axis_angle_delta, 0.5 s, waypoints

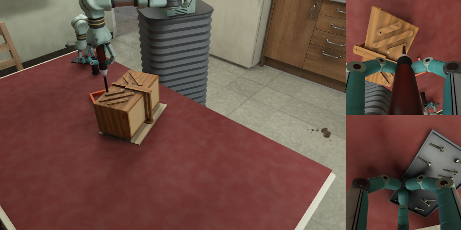R 547 -177 8, 6 8 -99, -55 -83 -10, 11, tips 0 -14 133, 12 7 132, -12 7 133. L 516 507 320, 1 1 -100, 99 17 1, 27, tips 0 24 132, 18 -9 132, -18 -9 132. Base. Camera 634 1547 835, -29 -74 -61, -93 37 -1

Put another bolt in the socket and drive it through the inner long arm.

right position: 0.0 0.1 -0.9; rotation: -0.02 -0.90 -0.44 0.1; gripper: 1.1; thumb: 0.0 0.1 0.0; index: -0.1 -0.1 0.0; middle: 0.1 -0.1 0.0
left position: 0.0 0.0 -0.4; rotation: -0.78 0.60 0.17 0.2; gripper: 1.2; thumb: 0.1 -1.7 -1.1; index: -2.0 1.4 -1.8; middle: 1.4 0.8 -1.0
base: 0.0 0.0 0.0
